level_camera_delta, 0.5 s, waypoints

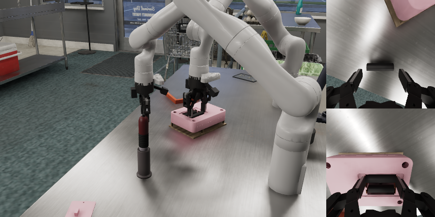R 136 494 1152, 0 100 1, -77 0 -64, 66. L -72 532 1191, 0 100 0, 19 0 -98, 79. Camera 579, 0 39 92, 100 0 0

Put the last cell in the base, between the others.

R501504500500500500498 L500513501500500500500
